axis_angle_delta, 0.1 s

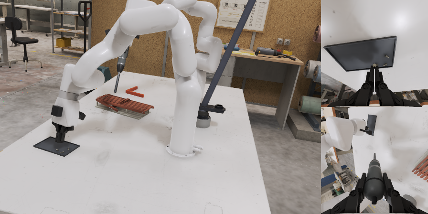R 397 128 354, -6 65 -76, 7 -76 -65, 35. L 517 494 56, 8 29 -96, -95 31 2, 2. Camera -17 1429 593, 15 -93 -35, -97 -20 10

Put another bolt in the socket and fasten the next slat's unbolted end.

right position: 0.0 0.0 0.1; rotation: 1.00 -0.01 -0.02 0.3; gripper: 2.0
left position: -0.2 -2.8 2.6; rotation: -0.63 0.76 0.15 6.6; gripper: 0.0
